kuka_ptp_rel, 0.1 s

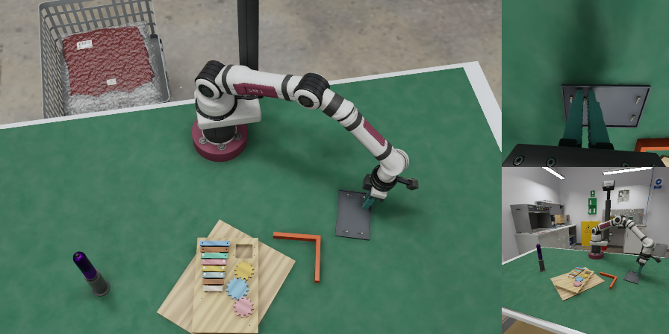R joints -53 62 66 -22 70 147, 299 385 18, -5 -11 -99, 93 -38 0, 6. Camera 978 -49 1504, -50 7 -87, 16 99 -1

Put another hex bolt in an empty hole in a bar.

PTP_REL {A1 0.32, A2 -0.26, A3 -0.48, A4 -1.77, A5 2.53, A6 -4.62}
GRIP(0.1)
